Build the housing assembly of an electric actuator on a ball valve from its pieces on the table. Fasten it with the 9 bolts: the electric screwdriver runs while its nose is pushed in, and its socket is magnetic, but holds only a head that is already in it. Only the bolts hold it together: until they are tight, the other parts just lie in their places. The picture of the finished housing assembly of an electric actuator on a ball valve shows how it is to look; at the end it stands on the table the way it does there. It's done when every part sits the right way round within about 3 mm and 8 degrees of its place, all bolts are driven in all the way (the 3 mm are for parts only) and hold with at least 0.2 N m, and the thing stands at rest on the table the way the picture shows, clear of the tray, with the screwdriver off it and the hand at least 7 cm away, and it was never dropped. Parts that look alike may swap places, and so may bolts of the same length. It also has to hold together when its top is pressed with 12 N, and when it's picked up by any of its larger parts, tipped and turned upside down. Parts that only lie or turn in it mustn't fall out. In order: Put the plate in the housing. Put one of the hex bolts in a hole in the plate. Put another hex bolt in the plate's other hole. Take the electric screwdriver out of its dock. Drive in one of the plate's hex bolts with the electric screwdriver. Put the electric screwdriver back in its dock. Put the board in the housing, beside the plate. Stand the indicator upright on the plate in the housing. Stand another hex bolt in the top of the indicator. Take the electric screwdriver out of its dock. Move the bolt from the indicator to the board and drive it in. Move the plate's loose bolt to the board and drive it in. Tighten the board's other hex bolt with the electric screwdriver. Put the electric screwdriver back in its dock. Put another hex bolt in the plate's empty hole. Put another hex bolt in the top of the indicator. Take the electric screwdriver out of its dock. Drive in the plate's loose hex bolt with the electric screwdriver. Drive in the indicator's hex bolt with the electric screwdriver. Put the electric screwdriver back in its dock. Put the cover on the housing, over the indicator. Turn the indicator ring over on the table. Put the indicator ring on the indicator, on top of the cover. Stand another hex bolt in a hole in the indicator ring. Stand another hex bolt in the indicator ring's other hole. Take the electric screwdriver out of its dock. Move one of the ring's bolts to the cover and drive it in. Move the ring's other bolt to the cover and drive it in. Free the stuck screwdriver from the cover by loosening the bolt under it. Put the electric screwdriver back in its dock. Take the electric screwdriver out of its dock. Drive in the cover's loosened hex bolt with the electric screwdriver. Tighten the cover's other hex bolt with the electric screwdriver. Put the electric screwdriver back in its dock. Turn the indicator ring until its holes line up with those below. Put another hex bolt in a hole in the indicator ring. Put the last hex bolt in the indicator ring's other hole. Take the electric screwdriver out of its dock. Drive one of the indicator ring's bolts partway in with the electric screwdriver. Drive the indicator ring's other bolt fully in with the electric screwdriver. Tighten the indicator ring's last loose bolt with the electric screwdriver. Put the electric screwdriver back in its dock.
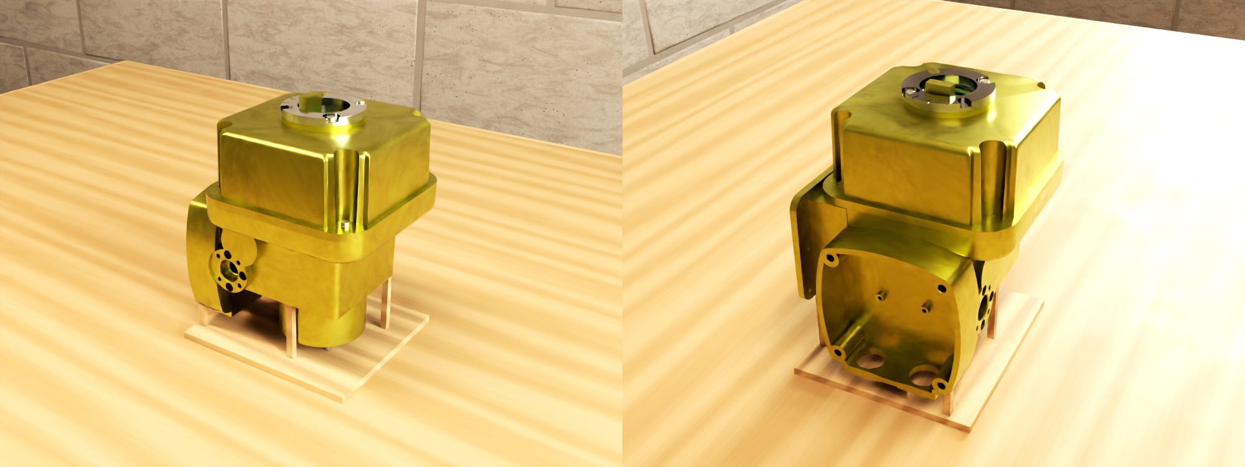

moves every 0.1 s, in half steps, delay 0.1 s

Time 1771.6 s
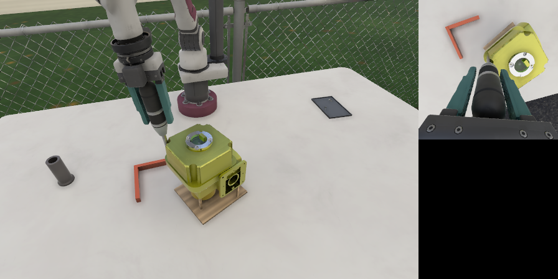C541 R469578356510600500599491486043

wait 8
R502500499
hold
hold
hold
hold
R500500500500500500460
R500500500500500500460
R500500500500500500460
hold
hold
hold
hold
R500500500500500500490
R500500500500500500490
